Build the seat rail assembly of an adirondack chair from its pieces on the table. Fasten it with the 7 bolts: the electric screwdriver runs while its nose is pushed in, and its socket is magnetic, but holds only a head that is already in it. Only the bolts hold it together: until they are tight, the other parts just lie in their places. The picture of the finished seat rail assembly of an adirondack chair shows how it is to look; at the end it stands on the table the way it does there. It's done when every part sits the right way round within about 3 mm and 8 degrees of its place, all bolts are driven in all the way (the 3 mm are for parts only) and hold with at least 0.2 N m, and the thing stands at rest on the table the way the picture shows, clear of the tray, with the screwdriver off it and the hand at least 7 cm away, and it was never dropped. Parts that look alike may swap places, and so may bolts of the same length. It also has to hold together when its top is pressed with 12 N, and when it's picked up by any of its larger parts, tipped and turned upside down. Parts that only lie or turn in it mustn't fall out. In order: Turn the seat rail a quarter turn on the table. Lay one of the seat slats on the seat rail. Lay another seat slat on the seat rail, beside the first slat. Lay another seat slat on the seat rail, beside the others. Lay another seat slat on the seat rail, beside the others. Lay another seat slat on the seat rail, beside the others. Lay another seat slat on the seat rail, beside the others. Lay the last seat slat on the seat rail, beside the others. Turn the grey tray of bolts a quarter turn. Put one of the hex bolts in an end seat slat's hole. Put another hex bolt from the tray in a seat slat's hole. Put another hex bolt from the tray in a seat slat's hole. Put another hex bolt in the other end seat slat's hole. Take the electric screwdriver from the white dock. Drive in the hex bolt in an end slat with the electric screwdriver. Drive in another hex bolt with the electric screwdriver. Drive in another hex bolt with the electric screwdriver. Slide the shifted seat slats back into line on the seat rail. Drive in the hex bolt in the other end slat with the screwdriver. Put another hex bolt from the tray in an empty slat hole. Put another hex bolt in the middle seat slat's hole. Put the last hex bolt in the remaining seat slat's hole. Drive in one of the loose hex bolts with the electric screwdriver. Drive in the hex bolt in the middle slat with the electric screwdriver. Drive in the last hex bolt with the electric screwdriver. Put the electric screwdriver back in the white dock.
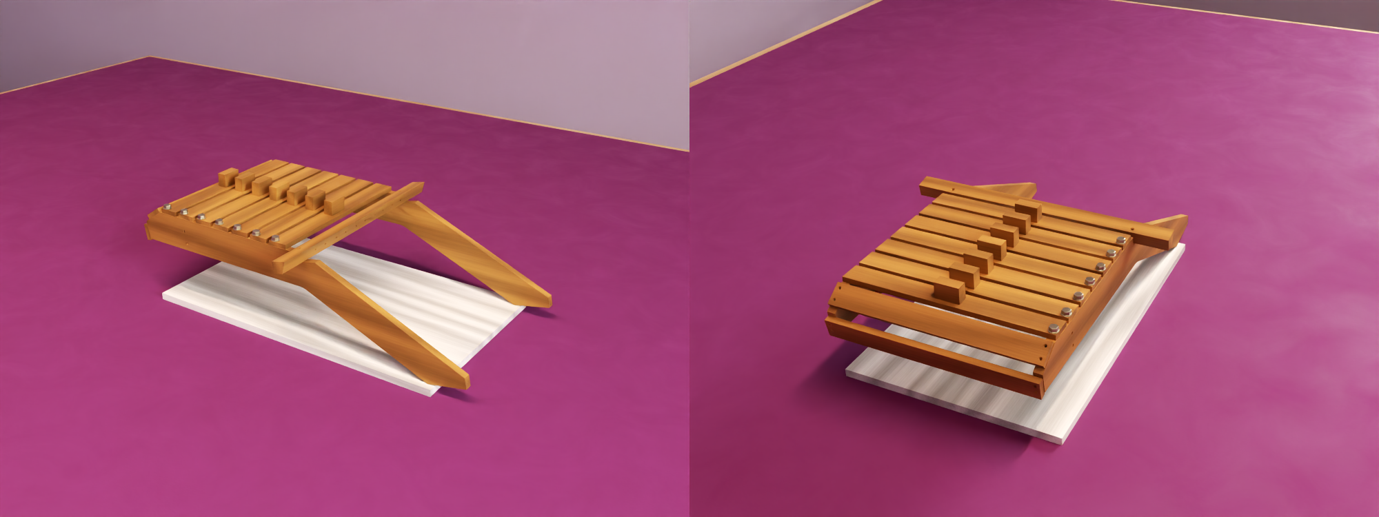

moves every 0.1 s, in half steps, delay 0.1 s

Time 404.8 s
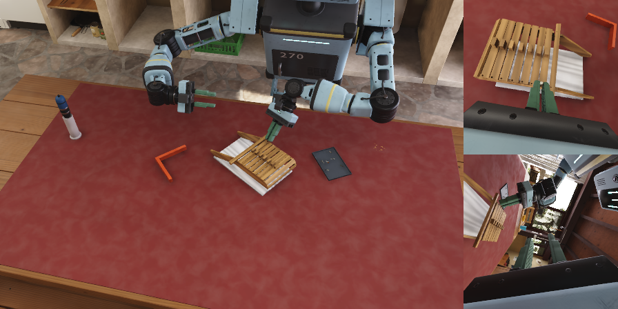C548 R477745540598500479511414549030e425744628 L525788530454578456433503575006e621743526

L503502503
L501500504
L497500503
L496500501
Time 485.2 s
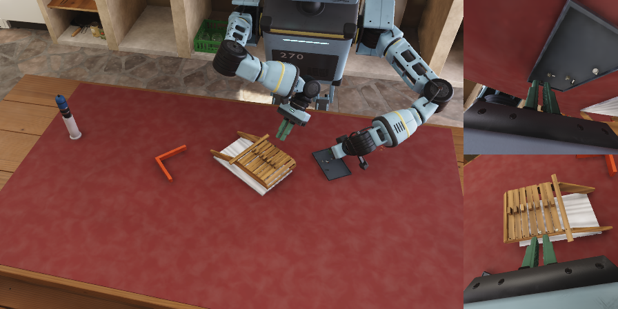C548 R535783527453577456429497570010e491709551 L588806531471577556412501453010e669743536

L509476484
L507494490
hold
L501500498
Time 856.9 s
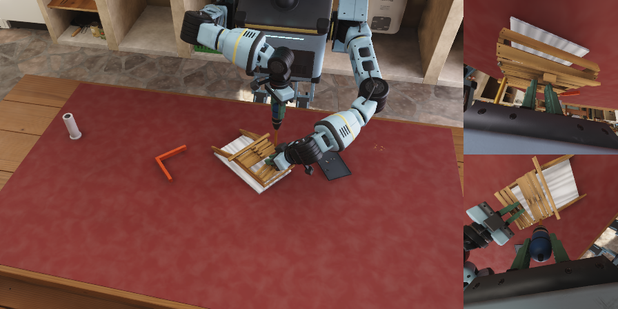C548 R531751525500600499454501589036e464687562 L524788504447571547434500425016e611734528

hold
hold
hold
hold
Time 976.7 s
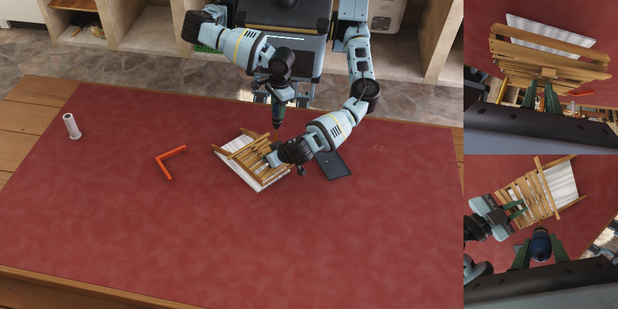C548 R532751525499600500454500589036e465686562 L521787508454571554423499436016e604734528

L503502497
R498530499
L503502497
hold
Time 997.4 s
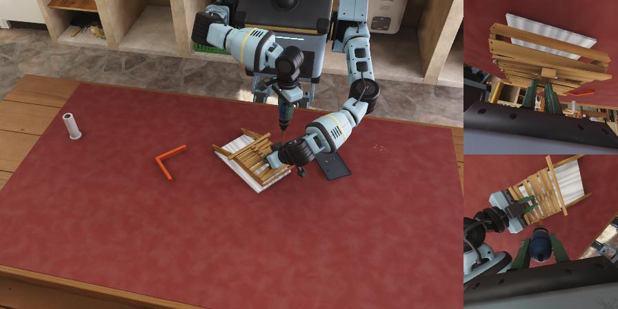C548 R537745517500600500454500589036e473687560 L522787507455570555423500437016e603735528

R504512499
R503504499
hold
hold
hold
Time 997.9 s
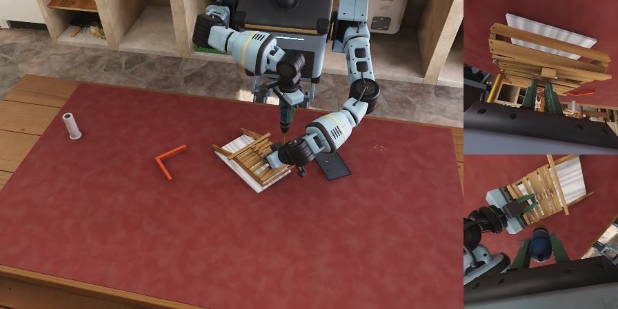C548 R538747517500600500454500589036e474688559 L522787507455570555423500437016e603735528

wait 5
R500500500
R500502500
R500502500
R502502501
R502502501
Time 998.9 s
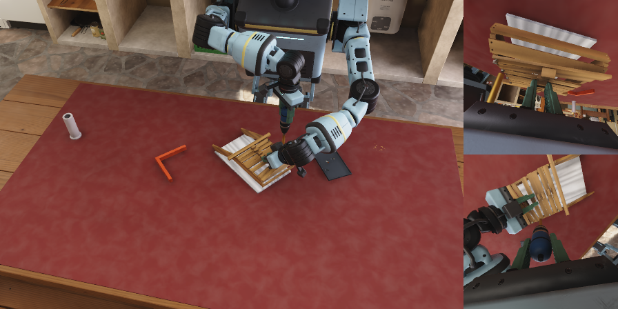C548 R538748517500600500454500589036e474689559 L522787507455570555423500437016e603735528

R500504500
R500504500
R500504500
R500502500
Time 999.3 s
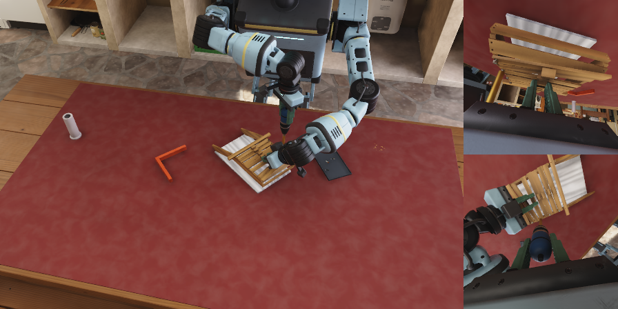C548 R538749517500600500454500589036e474689559 L522787507455570555423500437016e603735528

R500504500e501496503
Le501494498
R500504500
R499506497
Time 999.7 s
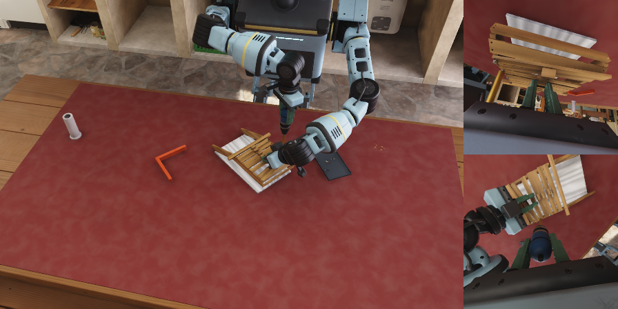C548 R538749517500600500454500589036e474689559 L522787507455570555423500437016e603734528

R501508498
R501508498
R500510500
hold
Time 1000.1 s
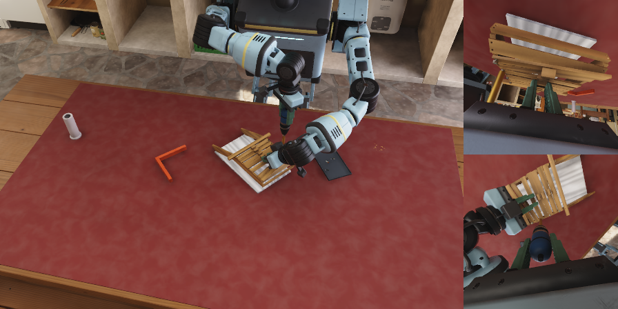C548 R538750517499600500454500589036e474689559 L522787507455570555423499437016e603734528

R500510500
hold
R501508498
R501508498
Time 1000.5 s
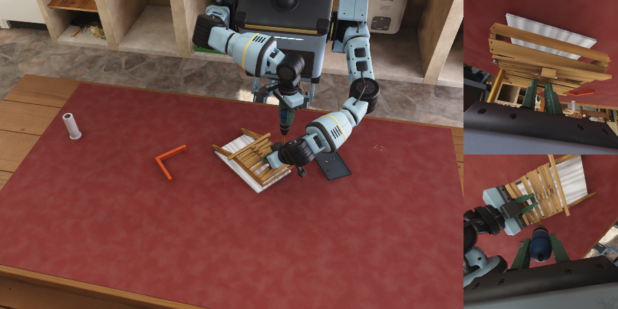C548 R538750517500600500453500588036e474689559 L522787507455570555423499437016e603734528

R500510500
R500512500
hold
hold
hold
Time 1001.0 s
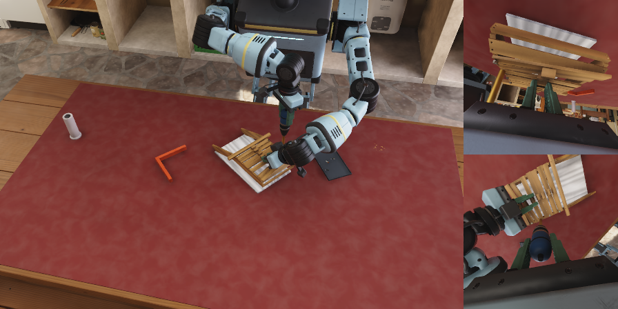C548 R538751517500600500454500589036e474689559 L522787507455570555423499437016e603734528

hold
hold
hold
hold
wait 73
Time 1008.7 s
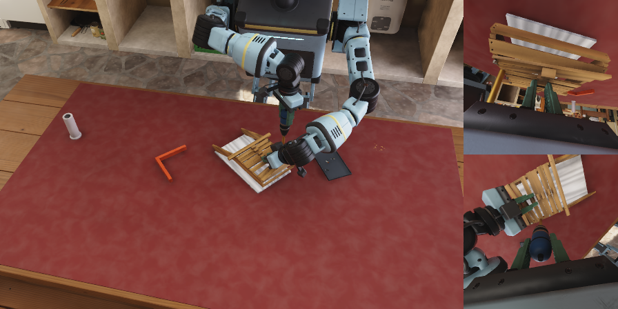C548 R538751517500600500454500589036e474689559 L522787507455570555423499437016e603734528

hold
hold
hold
hold
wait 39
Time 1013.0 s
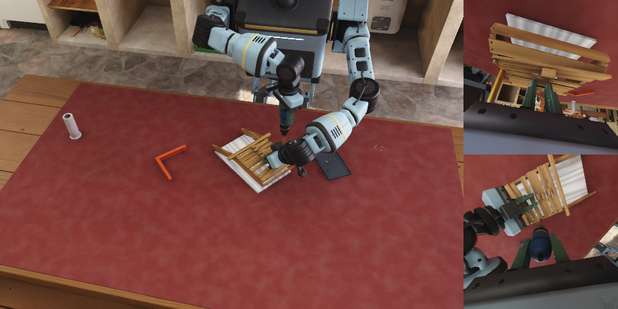C548 R538751517500600500454500589036e474689559 L522787507455570555423499437016e603734528

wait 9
R500502500
R500496500
R500488500
R498482499
R497464501
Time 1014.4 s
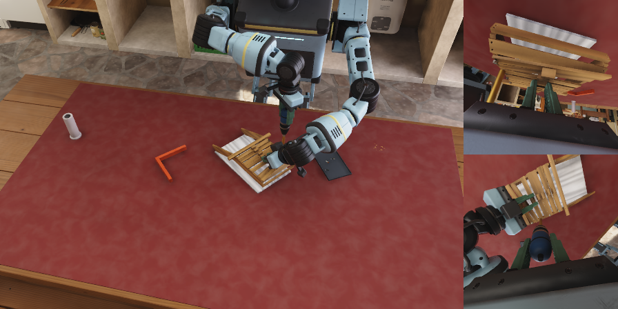C548 R538750517500600500454500589036e474689559 L522787507455570555423500437016e603734528

R499452502
R508460507
R519476512 L501502498500500500515
R517490512 L501502498500500500513
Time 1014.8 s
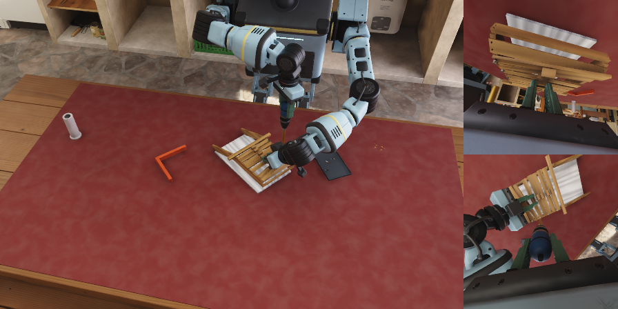C548 R538742518500600500454500589036e474685561 L522787507455570555423500437016e603734528

hold
hold
hold
hold
hold
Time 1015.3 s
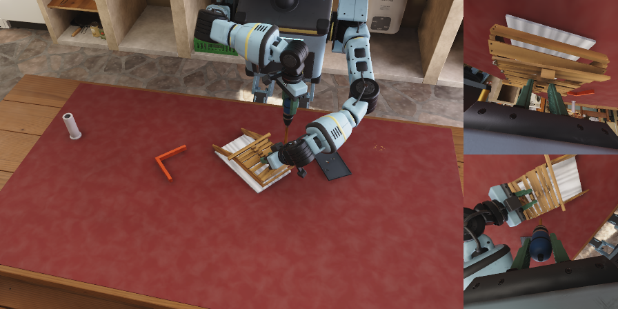C548 R540740519500600500454500589036e476684561 L522788507455570555423500437029e603734528

L499492502
L499482502
L493478508
L486480519500502500500
L483490520
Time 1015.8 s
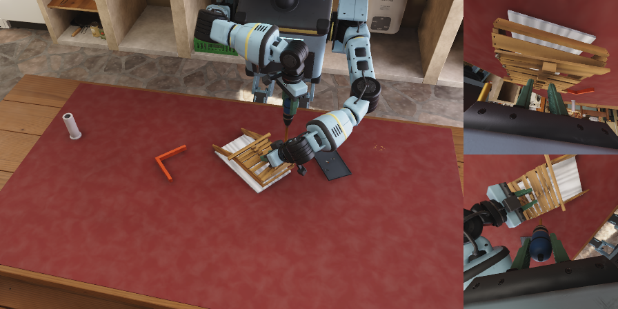C548 R540740519500600500454500589036e476685561 L521785508455570555423500437029e604732527

L485502516501502498500
L489508509
hold
hold
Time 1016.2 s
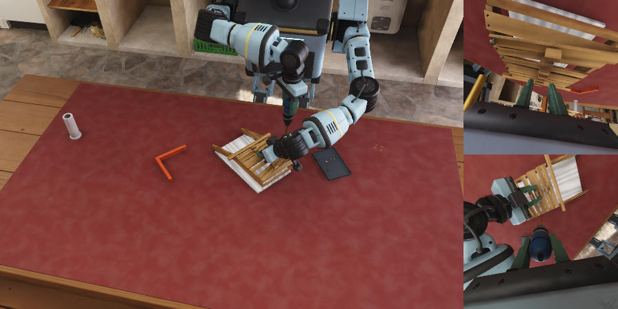C548 R540741519500600500454500589036e476685561 L518784511456571556422500438029e603732527

L502500501
hold
hold
hold
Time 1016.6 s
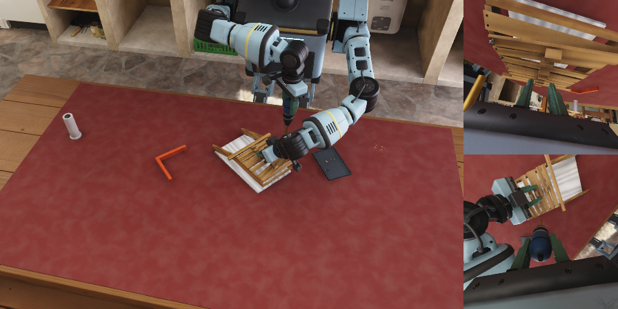C548 R540741519500600500454500589036e476685561 L518784511456571556422500438029e603732527

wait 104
L500504500
L500510500
L499516502
L497518501
L497514501
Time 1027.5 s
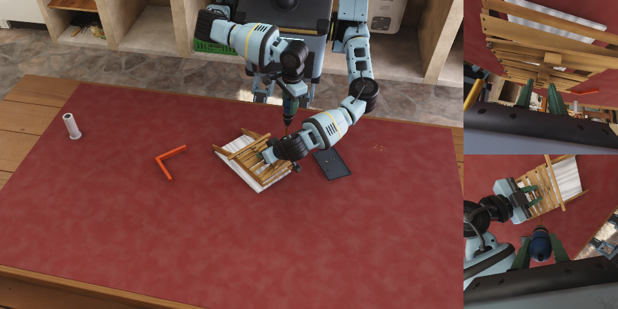C548 R540741519500600500454500589036e476685561 L518786511456571556422500438029e602733527

hold
hold
L500498500499502502480
hold
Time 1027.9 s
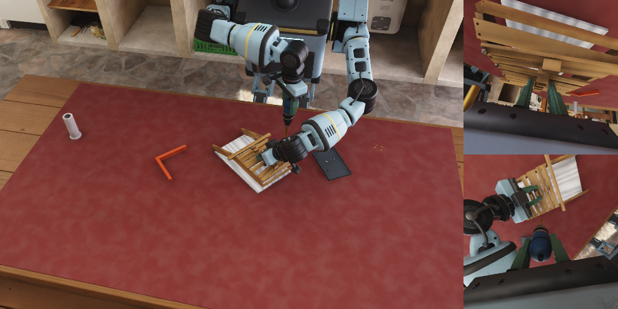C548 R540741519500600500454500589036e476685561 L518788511456571556422500438029e602734528

L500500500500500500500
hold
hold
hold
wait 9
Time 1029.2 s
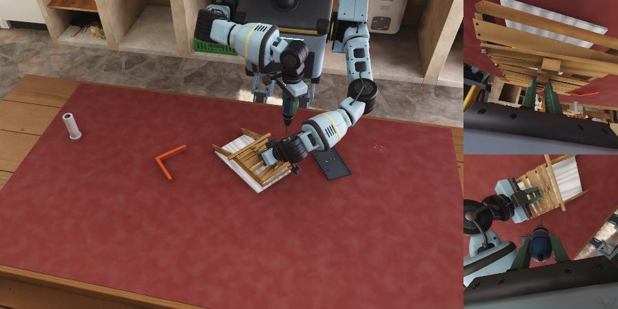C548 R540741519500600500454500589036e476685561 L518788511456570556422500438016e602734528

hold
hold
hold
hold
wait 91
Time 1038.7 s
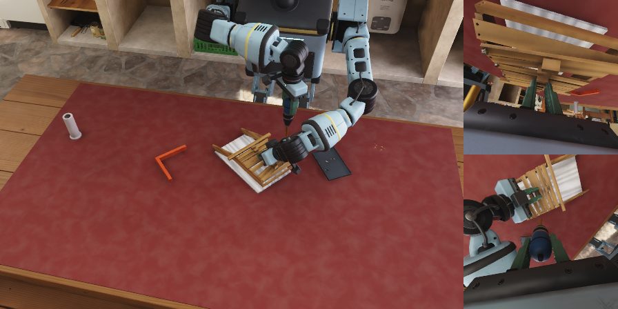C548 R540741519500600500454500589036e476685561 L518788511456570556422500438016e602734528

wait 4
L500498500
hold
L502498501
L504498501
L506498502
L506498500
L503500499
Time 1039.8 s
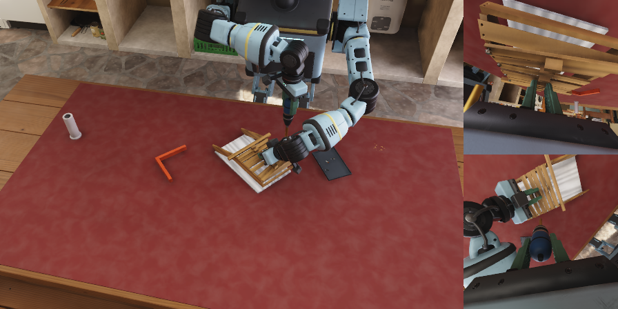C548 R540741519500600500454500589036e476685561 L519787512456570556422500438016e603734528

L501502498
L498504499500502500500
hold
hold
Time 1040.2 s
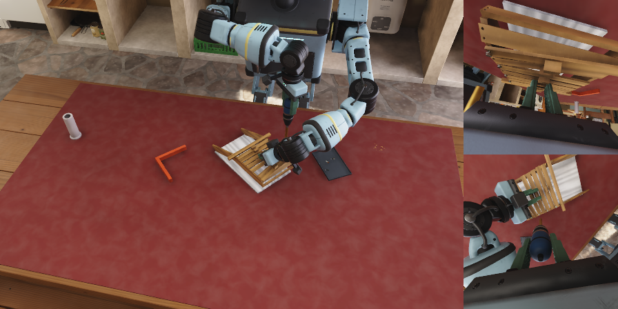C548 R540741519500600500454500589036e476685561 L519788511456570556421500439016e603734528

L500500500500500500515
L500500500500500500510
hold
hold
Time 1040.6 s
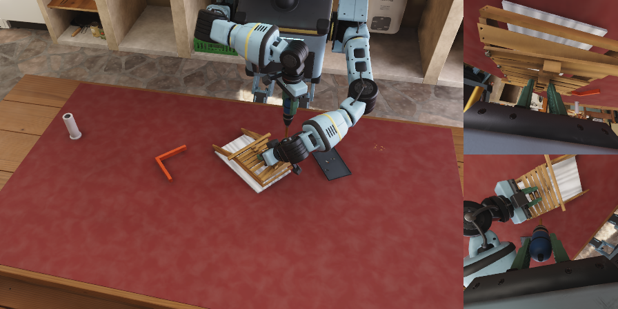C548 R540741519500600500454500589036e476685561 L519788511456570556421500439026e602734528

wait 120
L502496501
L503484499
L506476494500496500500
L515476479498490499500
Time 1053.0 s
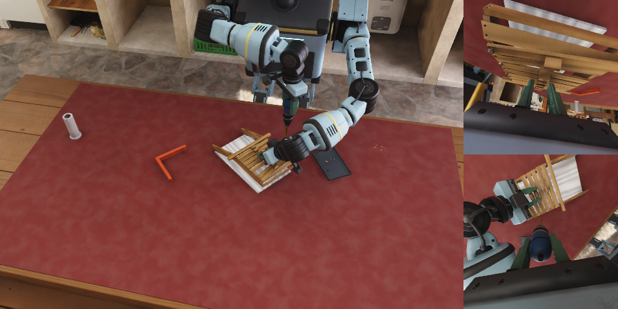C548 R540741519500600500454500589036e476685561 L519786511456570556421500438026e603734528

L523480467500484500500
L525488466500482500500
L524498470500484500503
L520506477500488500500
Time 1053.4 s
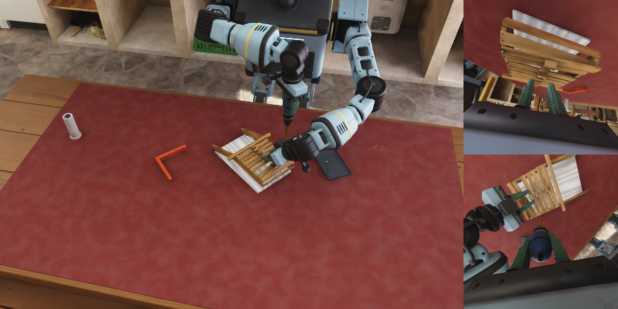C548 R540741519500600500454500589036e476685561 L524782505450571550429500430026e608732527

L513508485
L507506492500498500500
hold
hold
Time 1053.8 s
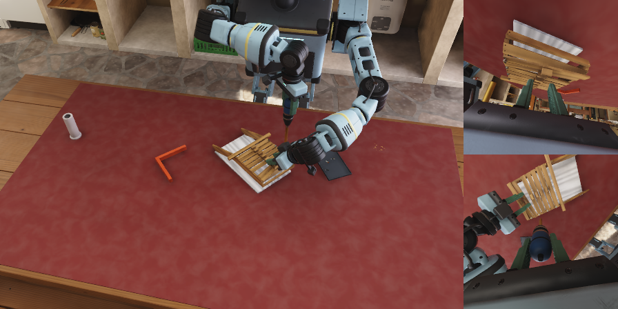C548 R540741519500600500454500589036e476685561 L526784502448571548432500427029e610732527

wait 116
L501506503
L501514503
L504518501
L503518499
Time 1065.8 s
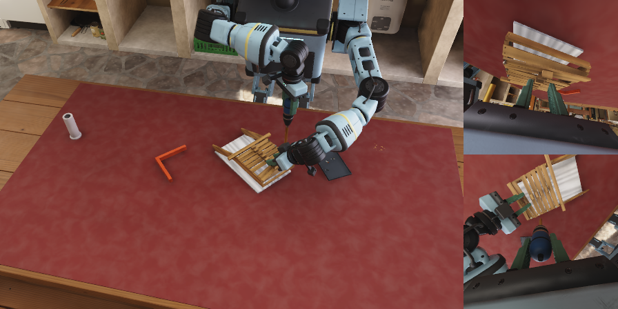C548 R540741519500600500454500589036e476685561 L526785502448571548432500427029e610733528

L503512499
hold
hold
L500500500500500500480
hold
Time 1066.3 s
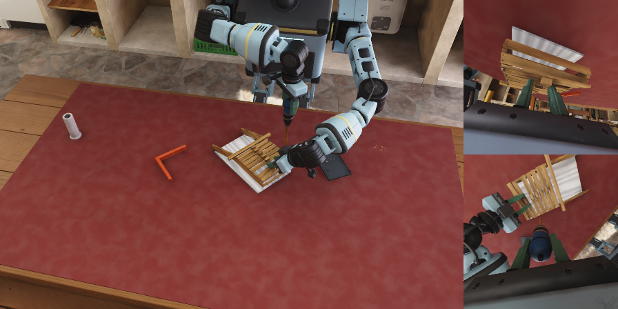C548 R540741519500600500454500589036e476685561 L527788502448571548432500427029e610734528

hold
hold
hold
hold
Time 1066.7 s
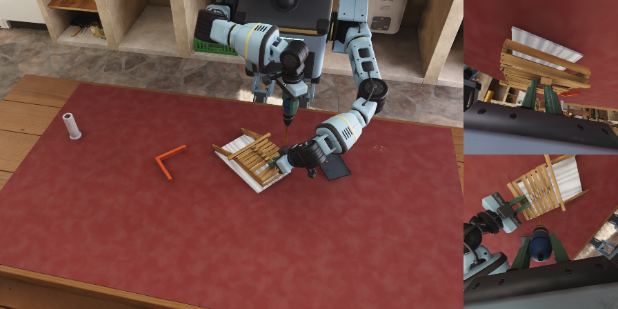C548 R540741519500600500454500589036e476685561 L527788502448571548432500427016e610734528

hold
hold
hold
hold
